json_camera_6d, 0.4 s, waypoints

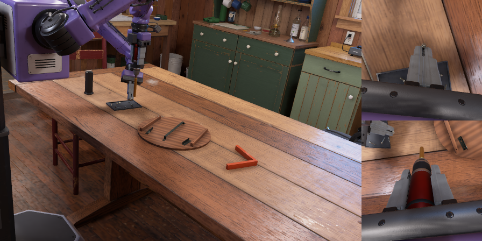R -182 -249 1506, -12 92 38, 74 34 -59, 31. L -233 -108 1679, -4 98 -22, -93 -12 -36, 2. Base. Camera 639, 12 -92 -38
{"right": {"position": [-0.182, -0.249, 1.506], "rotation": [0.667, -0.210, 0.715, 0.735, 0.340, -0.586], "gripper": 0.031}, "left": {"position": [-0.233, -0.108, 1.679], "rotation": [0.373, -0.184, -0.910, -0.927, -0.121, -0.355], "gripper": 0.002}, "base": [0.000, 0.000, 0.000]}

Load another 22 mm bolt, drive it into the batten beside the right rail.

{"right": {"position": [-0.182, -0.250, 1.506], "rotation": [0.667, -0.210, 0.715, 0.735, 0.339, -0.587], "gripper": 0.000}, "left": {"position": [-0.218, -0.097, 1.647], "rotation": [0.259, -0.554, -0.791, -0.964, -0.102, -0.244], "gripper": 0.004}, "base": [0.000, 0.000, 0.000]}
